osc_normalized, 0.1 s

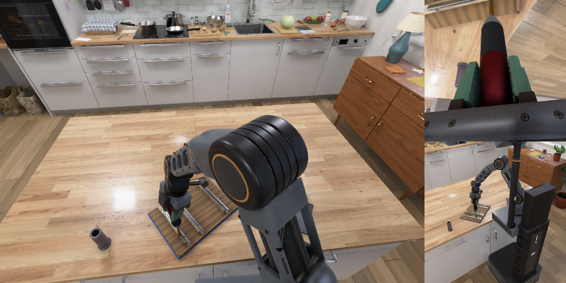R 369 266 209, -15 20 -97, -80 -61 0, 35. Base. Camera 23 161 829, 73 -5 -68, -7 -100 0

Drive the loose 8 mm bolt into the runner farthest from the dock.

[0.000, 0.000, 0.000, 0.000, 0.000, 0.000, 0.99, 0.000, 0.000, 0.000]
